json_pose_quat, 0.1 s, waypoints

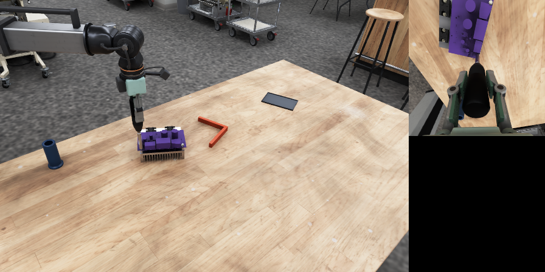R 599 626 194, 0 1 -100, 97 -24 0, 33. Base. Camera 1329 274 723, -60 52 -61, 63 78 4
{"arm": {"position": [0.599, 0.626, 0.194], "rotation": [0.003, -0.789, -0.615, -0.003], "gripper": 0.033}, "base": [0.000, 0.000, 0.000]}

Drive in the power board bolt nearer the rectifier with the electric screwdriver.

{"arm": {"position": [0.599, 0.626, 0.189], "rotation": [0.006, -0.789, -0.615, -0.005], "gripper": 0.015}}
